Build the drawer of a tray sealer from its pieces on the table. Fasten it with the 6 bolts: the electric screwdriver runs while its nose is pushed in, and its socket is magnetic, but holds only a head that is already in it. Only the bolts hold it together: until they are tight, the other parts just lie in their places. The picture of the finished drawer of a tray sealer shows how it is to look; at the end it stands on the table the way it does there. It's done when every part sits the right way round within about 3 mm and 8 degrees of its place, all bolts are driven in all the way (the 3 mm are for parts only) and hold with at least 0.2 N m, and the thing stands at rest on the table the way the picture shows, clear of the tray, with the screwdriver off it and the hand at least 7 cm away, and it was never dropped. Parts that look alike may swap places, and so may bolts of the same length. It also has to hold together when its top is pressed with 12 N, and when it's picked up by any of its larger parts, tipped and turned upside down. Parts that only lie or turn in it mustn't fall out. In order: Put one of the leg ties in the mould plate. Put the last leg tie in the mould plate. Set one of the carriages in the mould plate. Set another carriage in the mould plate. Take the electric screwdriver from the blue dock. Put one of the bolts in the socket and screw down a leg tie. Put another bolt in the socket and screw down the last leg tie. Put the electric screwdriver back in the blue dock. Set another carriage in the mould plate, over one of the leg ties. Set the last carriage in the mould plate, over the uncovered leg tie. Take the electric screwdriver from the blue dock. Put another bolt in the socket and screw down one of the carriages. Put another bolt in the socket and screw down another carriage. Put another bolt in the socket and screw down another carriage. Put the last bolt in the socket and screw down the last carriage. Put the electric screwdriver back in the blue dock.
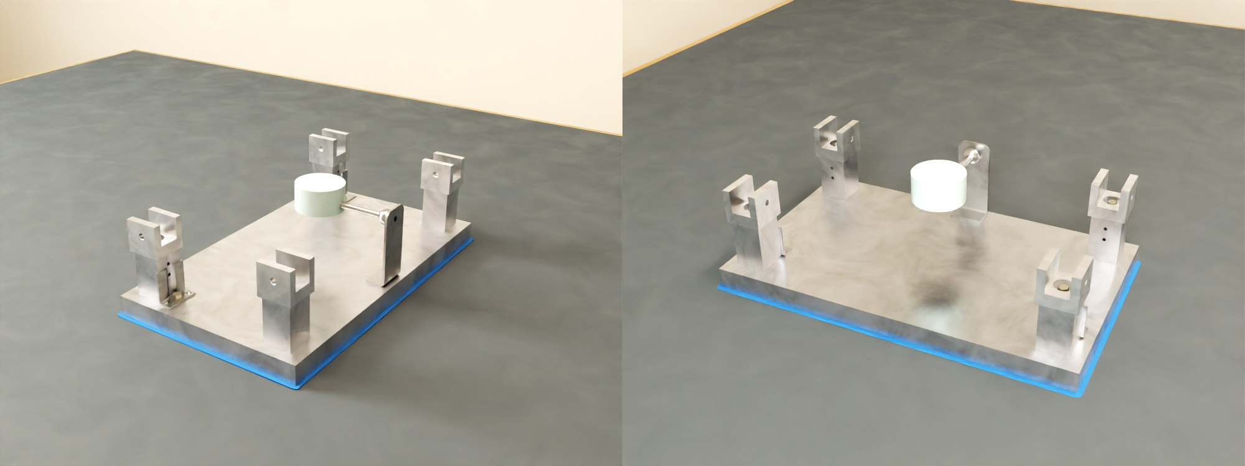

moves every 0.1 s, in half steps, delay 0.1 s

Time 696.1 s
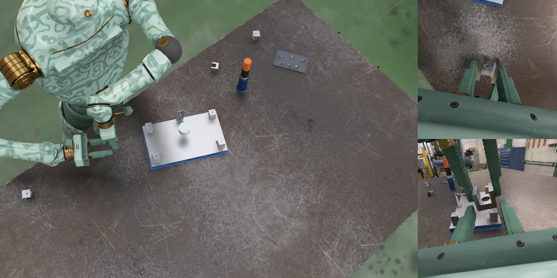C566 R428912427598505517518482403040e303900428 L432910428512598485518483403030e480836480

R464496495e476502540 L522516533507534498500
R476498497 L531526546510550498500
L544532559514566496500
R497498500 L550534570515578498500
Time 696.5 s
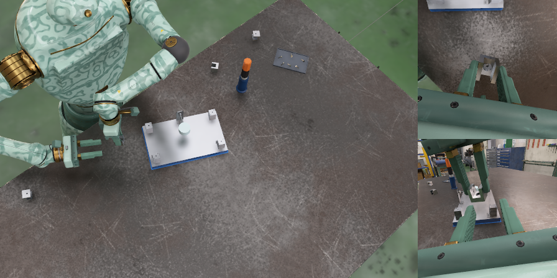C566 R420912425598505517518482403040e297900436 L437914434510599487494487401030e488840483

L552538574517584499500
L551540576517584499500
L549540575514584499500
L548538573511582502500
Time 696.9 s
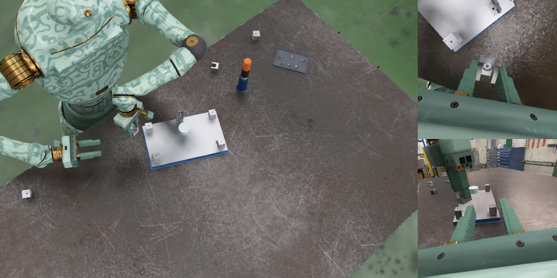C566 R420911425598505517518482403040e297900437 L448922449505600493438498421030e503851494

L541536565510572504500
L533530553509558502500
L524520539506540500500
L515510526503526500500
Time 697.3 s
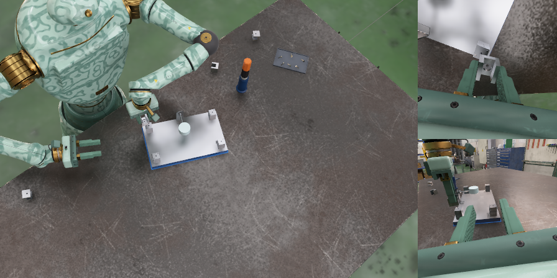C566 R420911425598505517518482403040e297900437 L457930462501600499407500463030e513861507

L507502514
L502500504
hold
hold
